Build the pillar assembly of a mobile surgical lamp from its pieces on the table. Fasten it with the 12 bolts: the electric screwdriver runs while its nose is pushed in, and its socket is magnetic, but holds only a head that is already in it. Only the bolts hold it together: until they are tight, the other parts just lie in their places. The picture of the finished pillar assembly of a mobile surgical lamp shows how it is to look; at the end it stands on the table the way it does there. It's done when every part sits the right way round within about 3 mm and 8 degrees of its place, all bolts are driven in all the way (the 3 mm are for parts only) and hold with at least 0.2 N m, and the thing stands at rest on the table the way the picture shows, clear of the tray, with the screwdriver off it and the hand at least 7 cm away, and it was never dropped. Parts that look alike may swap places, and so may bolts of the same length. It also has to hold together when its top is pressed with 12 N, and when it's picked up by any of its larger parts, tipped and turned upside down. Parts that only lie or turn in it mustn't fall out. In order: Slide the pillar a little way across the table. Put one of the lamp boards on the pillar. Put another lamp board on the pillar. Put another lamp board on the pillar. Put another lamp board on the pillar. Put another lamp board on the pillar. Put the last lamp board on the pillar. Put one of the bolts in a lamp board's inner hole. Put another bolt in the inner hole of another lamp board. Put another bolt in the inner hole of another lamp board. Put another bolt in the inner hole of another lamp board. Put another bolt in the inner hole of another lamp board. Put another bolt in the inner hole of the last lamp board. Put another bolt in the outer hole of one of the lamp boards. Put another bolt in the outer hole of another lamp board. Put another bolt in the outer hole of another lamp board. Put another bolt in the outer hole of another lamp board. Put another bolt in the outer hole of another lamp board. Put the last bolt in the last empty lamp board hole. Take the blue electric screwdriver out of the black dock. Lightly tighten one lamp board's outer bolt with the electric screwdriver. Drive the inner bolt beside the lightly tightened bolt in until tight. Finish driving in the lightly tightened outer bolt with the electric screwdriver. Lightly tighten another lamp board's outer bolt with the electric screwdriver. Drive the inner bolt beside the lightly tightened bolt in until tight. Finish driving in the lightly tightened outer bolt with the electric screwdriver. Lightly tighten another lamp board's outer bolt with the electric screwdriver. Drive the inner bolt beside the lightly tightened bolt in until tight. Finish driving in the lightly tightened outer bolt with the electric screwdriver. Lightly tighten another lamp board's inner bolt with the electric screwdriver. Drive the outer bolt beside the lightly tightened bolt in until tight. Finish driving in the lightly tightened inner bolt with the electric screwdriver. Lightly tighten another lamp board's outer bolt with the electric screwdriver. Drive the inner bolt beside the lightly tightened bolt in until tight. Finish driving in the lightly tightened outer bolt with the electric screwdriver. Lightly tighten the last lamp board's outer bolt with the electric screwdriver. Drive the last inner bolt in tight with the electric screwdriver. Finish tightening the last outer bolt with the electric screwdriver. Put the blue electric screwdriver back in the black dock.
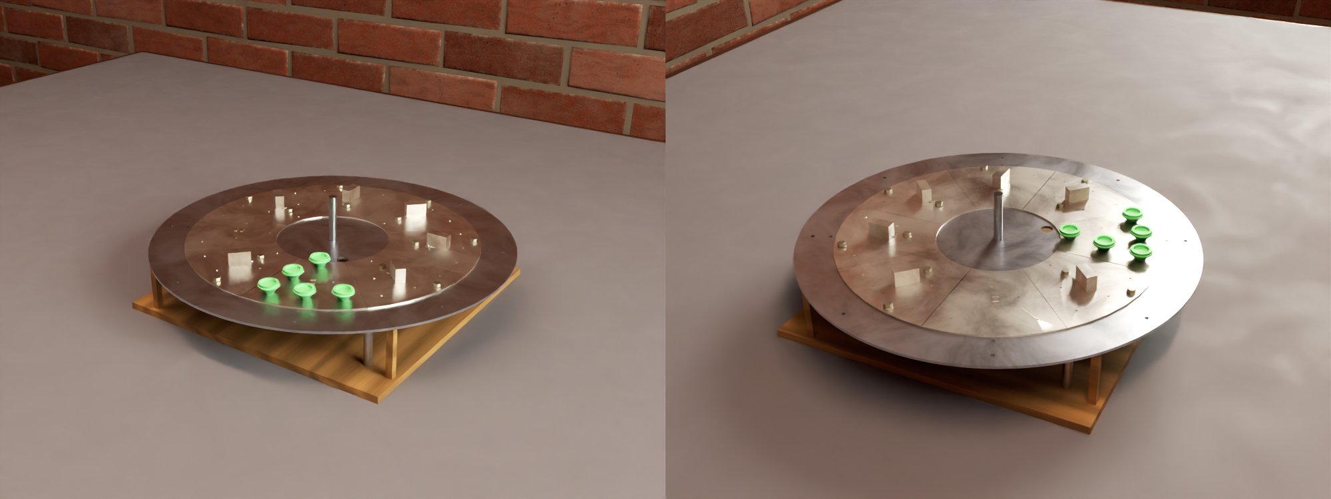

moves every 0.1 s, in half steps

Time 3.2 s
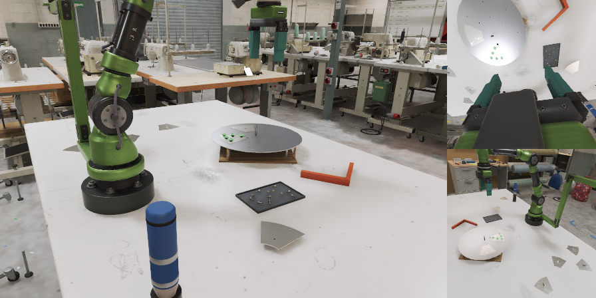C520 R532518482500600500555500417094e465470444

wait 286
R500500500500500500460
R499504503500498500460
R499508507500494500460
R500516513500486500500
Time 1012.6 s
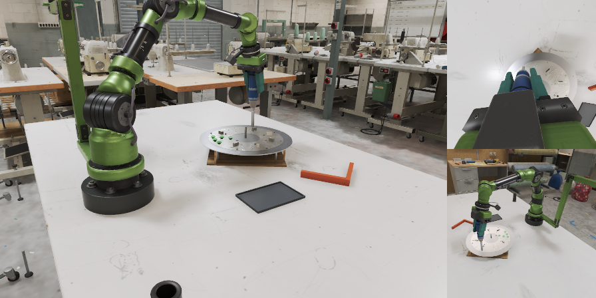C520 R531550542517596521578500438037e462486479

hold
hold
hold
hold
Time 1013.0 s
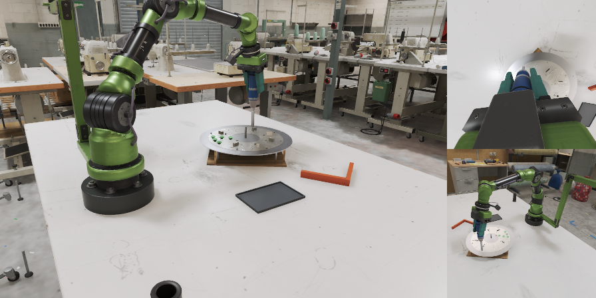C520 R531550542517596521578500438037e462486479

hold
hold
hold
hold
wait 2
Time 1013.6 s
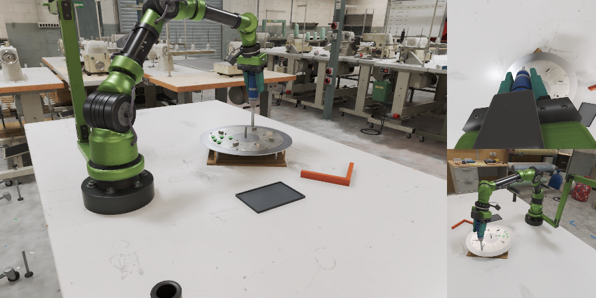C520 R531550542517596521578500438037e462486479

hold
hold
hold
hold
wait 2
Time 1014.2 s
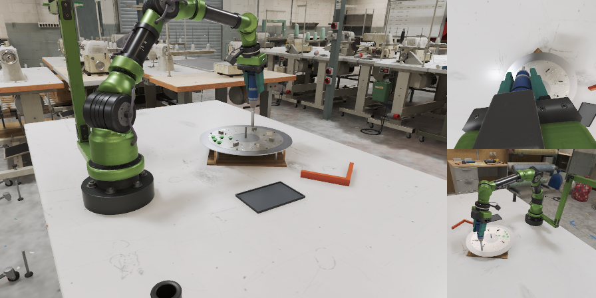C520 R531550542517596521578500438037e462486479

hold
hold
hold
hold
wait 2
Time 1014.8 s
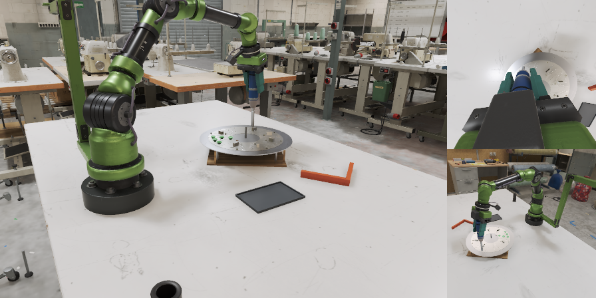C520 R531550542517596521578500438037e462486479

hold
hold
hold
hold
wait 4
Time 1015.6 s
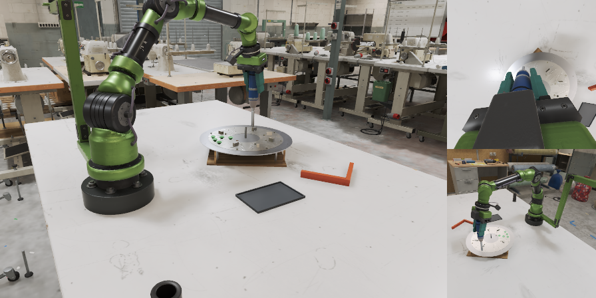C520 R531550542517596521578500438037e462486479

hold
hold
hold
hold
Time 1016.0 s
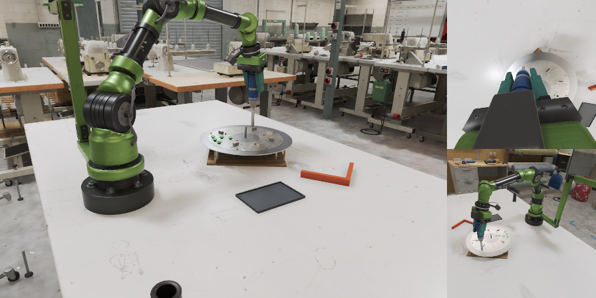C520 R531550542517596521578500438037e462486479

hold
hold
hold
hold
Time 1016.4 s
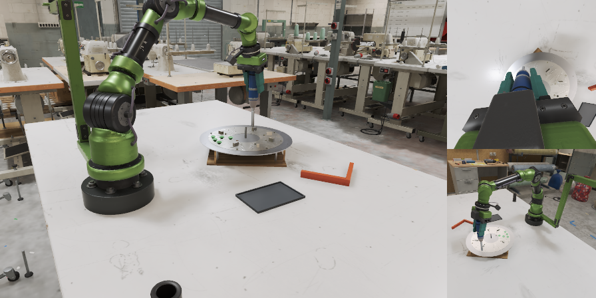C520 R531550542517596521578500438037e462486479

hold
hold
hold
hold
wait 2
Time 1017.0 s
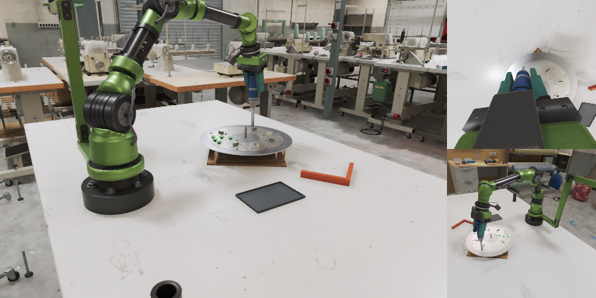C520 R531550542517596521578500438037e462486479

hold
hold
hold
hold
hold
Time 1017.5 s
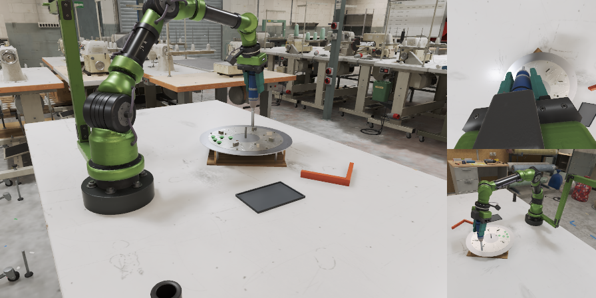C520 R531550542517596521578500438037e462486479

hold
hold
hold
hold
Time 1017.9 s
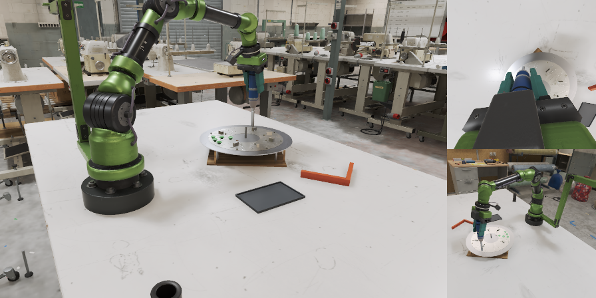C520 R531550542517596521578500438037e462486479

hold
hold
hold
hold
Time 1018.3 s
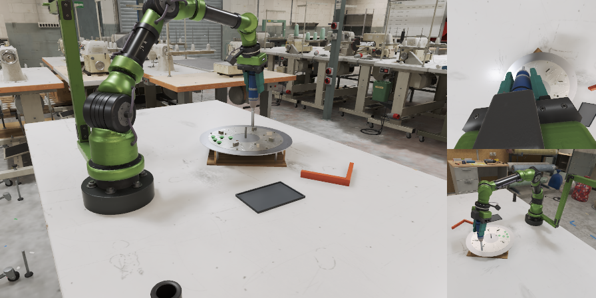C520 R531550542517596521578500438037e462486479

hold
hold
hold
hold
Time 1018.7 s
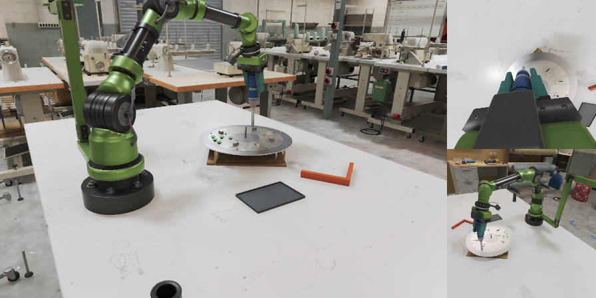C520 R531550542517596521578500438037e462486479

hold
hold
hold
hold
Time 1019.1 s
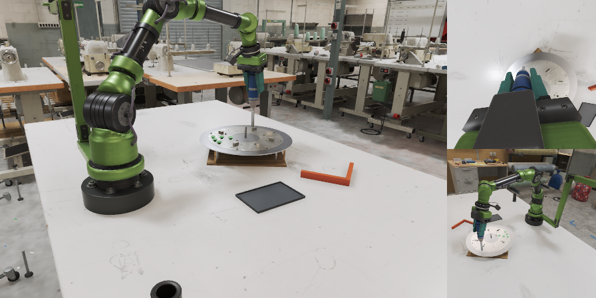C520 R531550542517596521578500438037e462486479

hold
hold
hold
hold
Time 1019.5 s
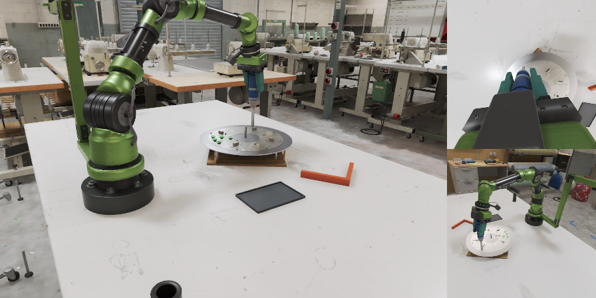C520 R531550542517596521578500438037e462486479

hold
hold
hold
hold
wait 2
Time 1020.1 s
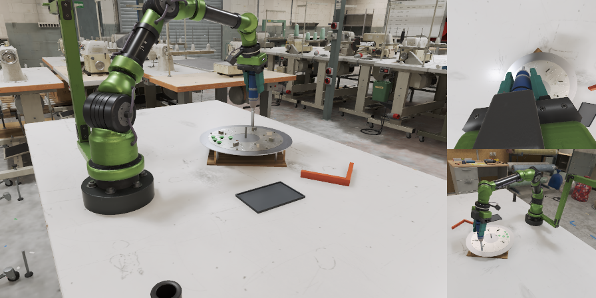C520 R531550542517596521578500438037e462486479

hold
hold
hold
hold
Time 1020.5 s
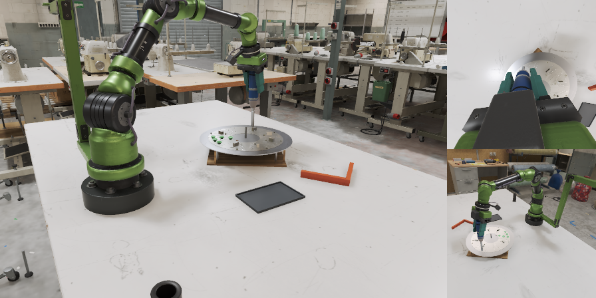C520 R531550542517596521578500438037e462486479

hold
hold
hold
hold
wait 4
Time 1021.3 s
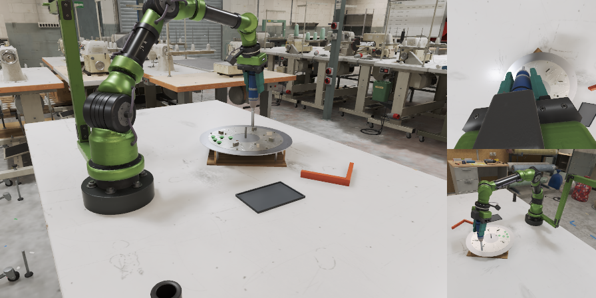C520 R531550542517596521578500438037e462486479

hold
hold
hold
hold
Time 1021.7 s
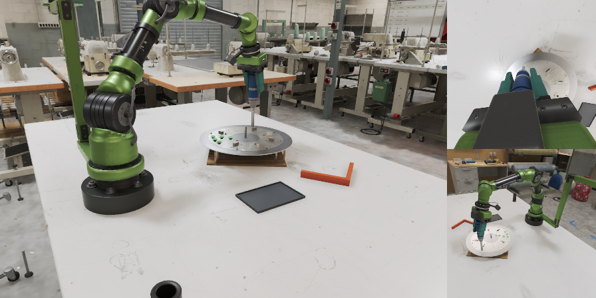C520 R531550542517596521578500438037e462486479

hold
hold
hold
hold
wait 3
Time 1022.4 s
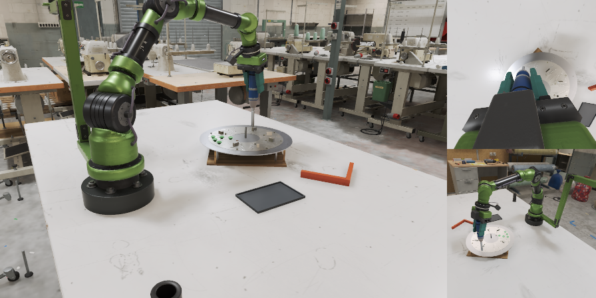C520 R531550542517596521578500438037e462486479

hold
hold
hold
hold
hold
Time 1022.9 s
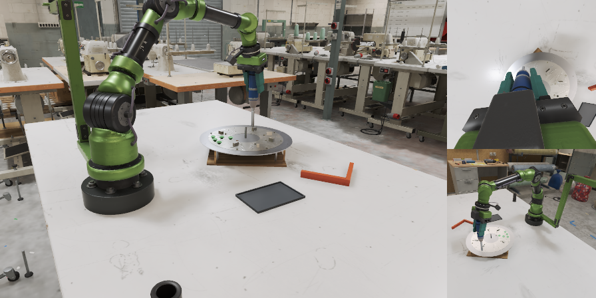C520 R531550542517596521578500438037e462486479

hold
hold
hold
hold
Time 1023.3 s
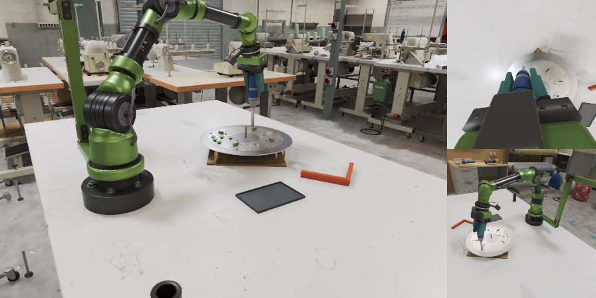C520 R531550542517596521578500438037e462486479

hold
hold
hold
hold
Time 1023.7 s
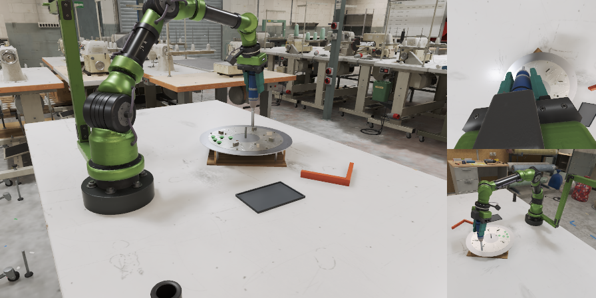C520 R531550542517596521578500438037e462486479

hold
hold
hold
hold
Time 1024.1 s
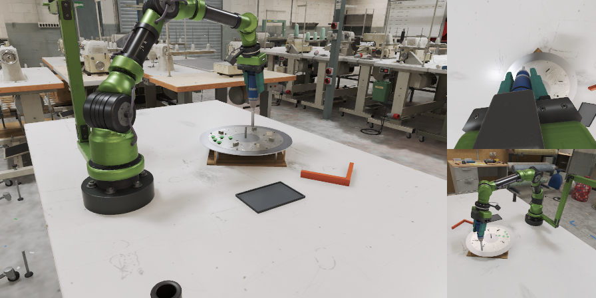C520 R531550542517596521578500438037e462486479

R500500500
R500502500
R500504500
R500508500
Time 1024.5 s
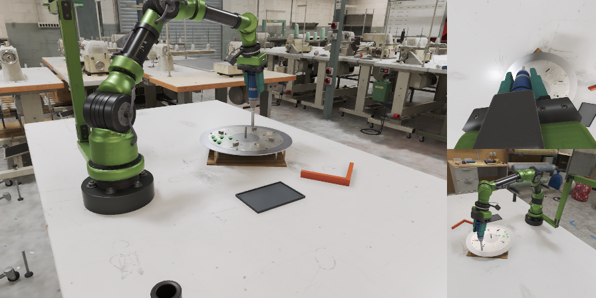C520 R531550542517596521578500438037e462486479

R500510500
R498512501
R498512501
R498512501
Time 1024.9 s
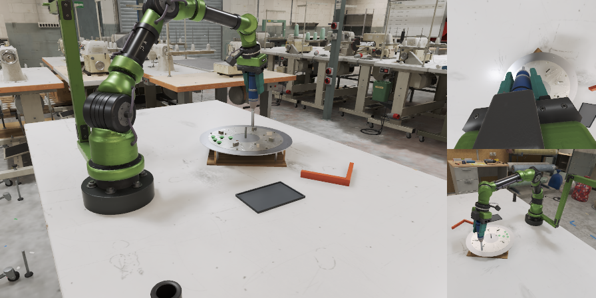C520 R531551542517596521578500438037e462486479

hold
hold
hold
hold
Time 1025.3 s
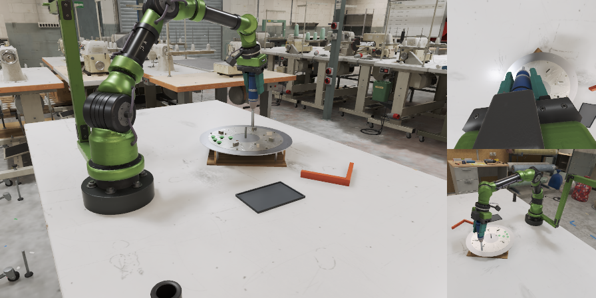C520 R531551542517596521578500438037e462486479

hold
hold
hold
hold
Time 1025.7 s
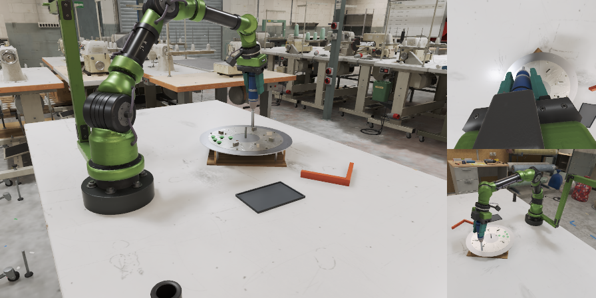C520 R531551542517596521578500438037e462486479

hold
hold
R500508500
R500504500
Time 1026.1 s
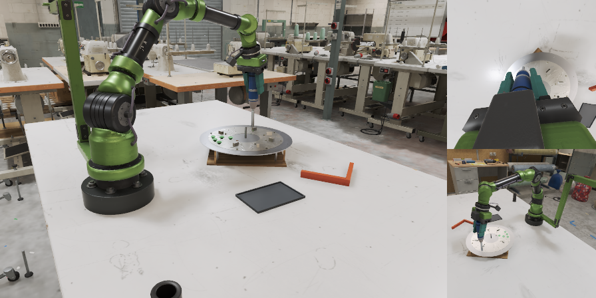C520 R531551542517596522578500438037e462486479

R500502500
R500500500
R500500500
hold
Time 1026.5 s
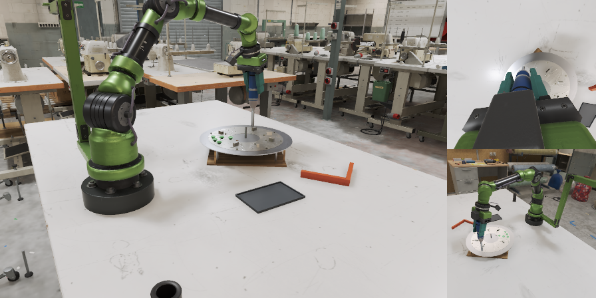C520 R531551542517596522578500438037e462486479

R500500500
hold
hold
hold
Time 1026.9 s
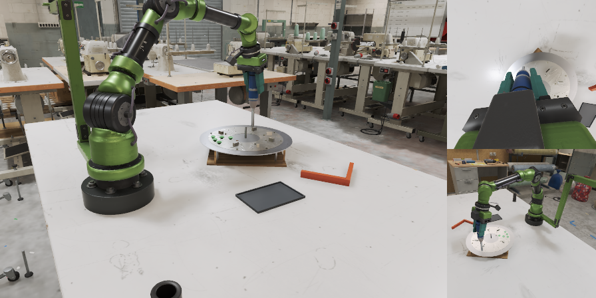C520 R531551542517596522578500438037e462486479

hold
hold
hold
hold
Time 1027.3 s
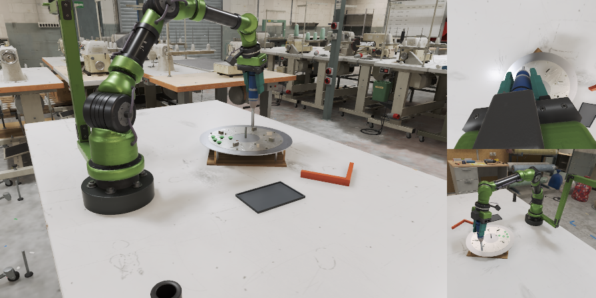C520 R531551542517596522578500438037e462486479

hold
hold
hold
hold
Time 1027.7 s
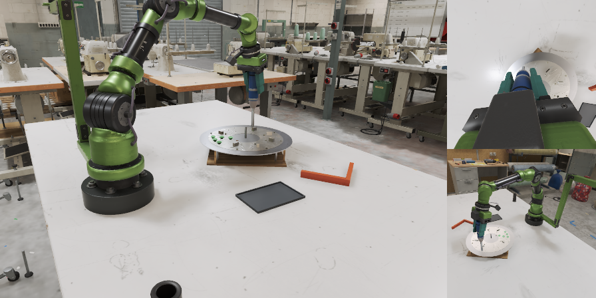C520 R531551542517596522578500438037e462486479

hold
hold
hold
hold
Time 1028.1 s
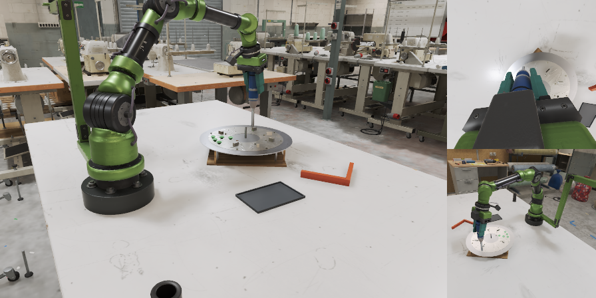C520 R531551542517596522578500438037e462486479

hold
hold
hold
hold
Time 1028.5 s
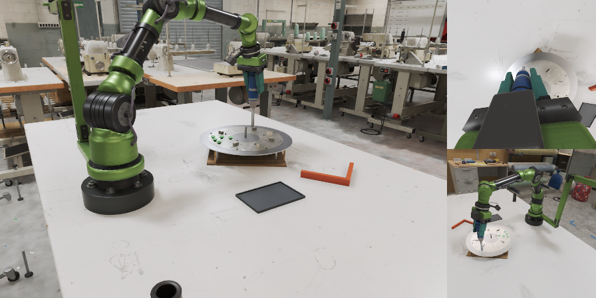C520 R531551542517596522578500438037e462486479

hold
hold
hold
hold
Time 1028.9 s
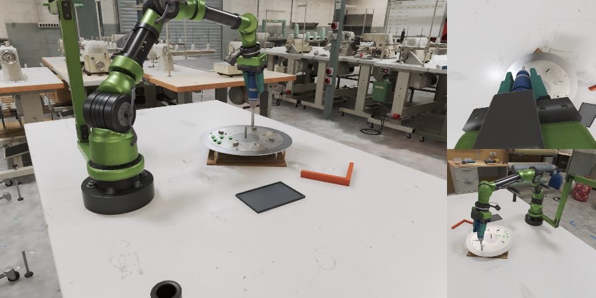C520 R531551542517596522578500438037e462486479

hold
hold
hold
hold
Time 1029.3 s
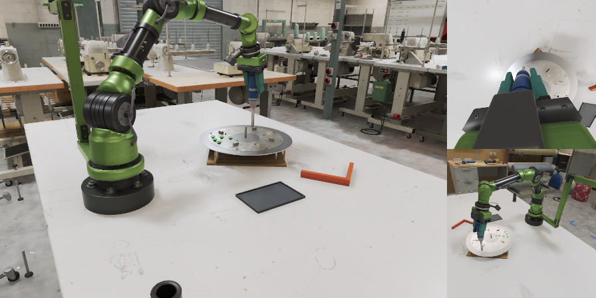C520 R531551542517596522578500438037e462486479

hold
hold
hold
hold
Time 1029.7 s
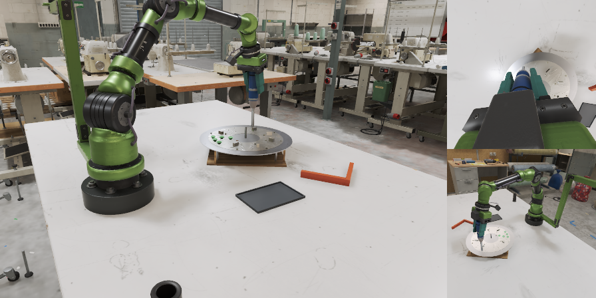C520 R531551542517596522578500438037e462486479

hold
hold
hold
hold
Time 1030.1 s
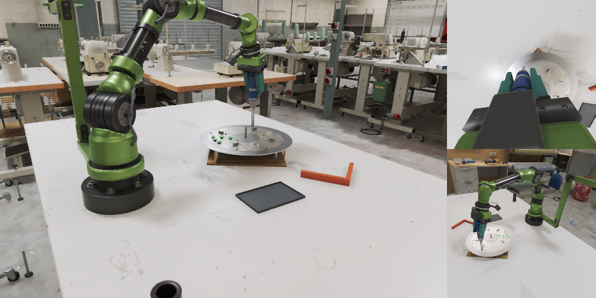C520 R531551542517596522578500438037e462486479

hold
hold
hold
hold
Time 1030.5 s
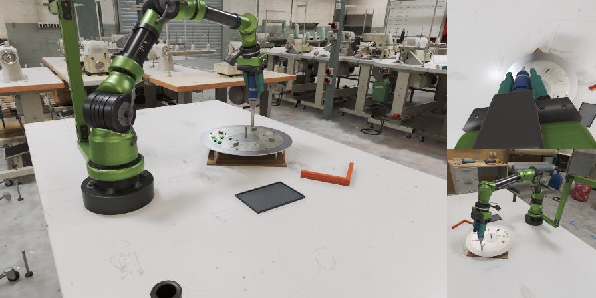C520 R531551542517596522578500438037e462486479

hold
hold
hold
hold
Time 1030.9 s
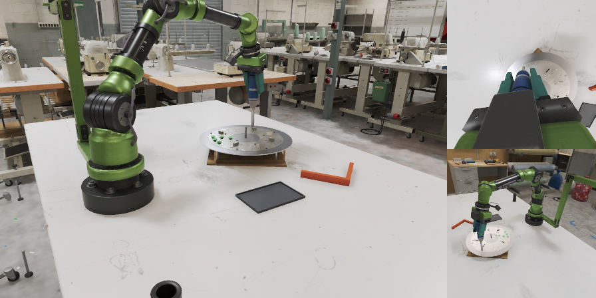C520 R531551542517596522578500438037e462486479

hold
hold
hold
hold
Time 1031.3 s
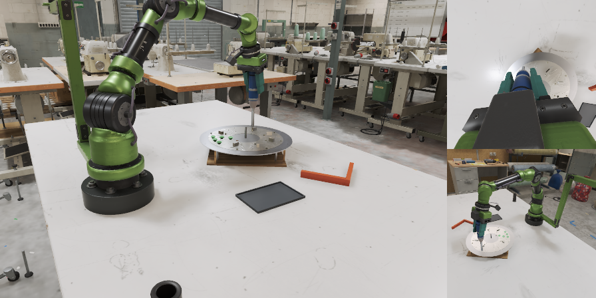C520 R531551542517596522578500438037e462486479

hold
hold
hold
hold
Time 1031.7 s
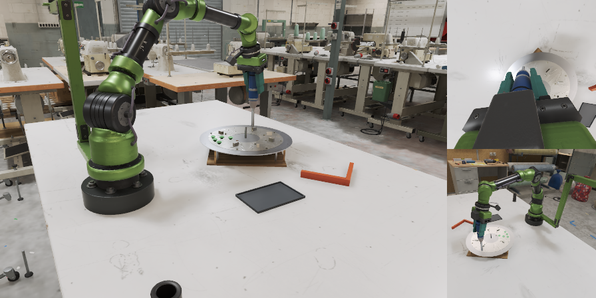C520 R531551542517596522578500438037e462486479

hold
hold
hold
hold
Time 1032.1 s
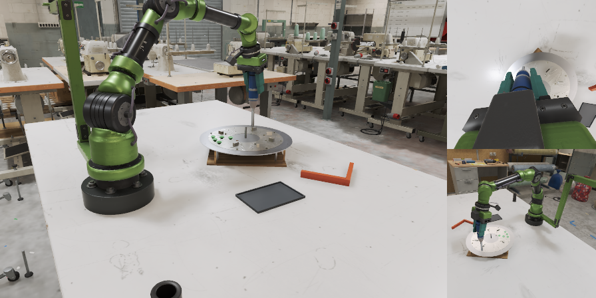C520 R531551542517596522578500438037e462486479

R500496500
hold
R500494500
R500492500
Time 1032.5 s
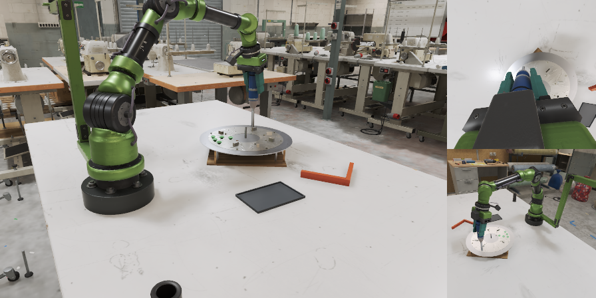C520 R531551542517596521578500438037e462486479

hold
hold
R500496500
hold
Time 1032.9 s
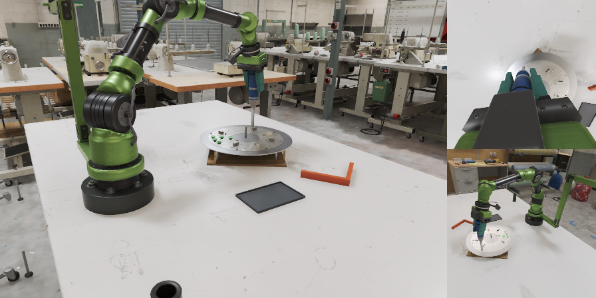C520 R531550543517596522578500438037e462486479

hold
hold
R499498498
hold
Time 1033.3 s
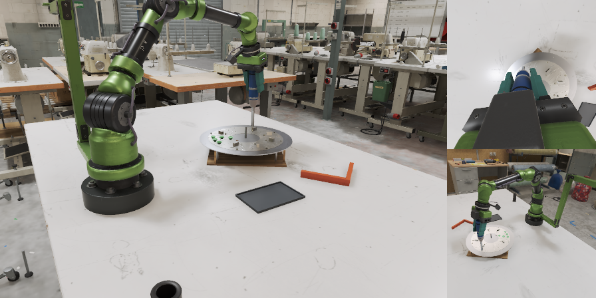C520 R531550542517596522578500438037e462486479

R500496500
R500496500
R500496500
R500496500
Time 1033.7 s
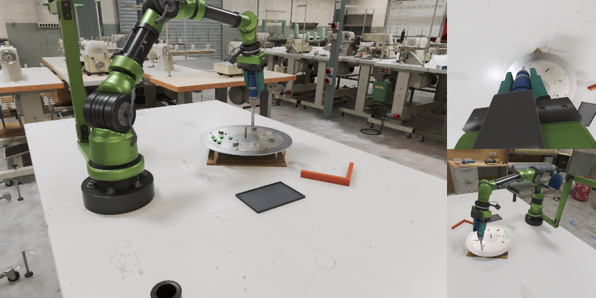C520 R531549542517596522578500438037e462486479

hold
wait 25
R500496500
R500492500
R500488496
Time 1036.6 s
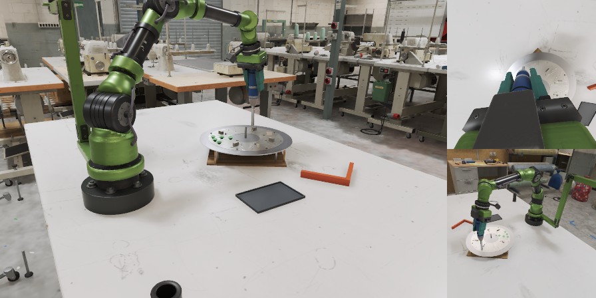C520 R531548542517596522578500438037e462486479

R502486486
R505486473498500501500
R507490459
R509494451498500501500
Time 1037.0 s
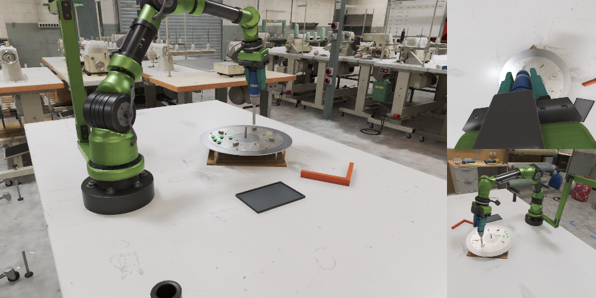C520 R532546535517596521578500438037e462483476

R508498449
R508502456499500503500
R505502473
R501502488498500501500
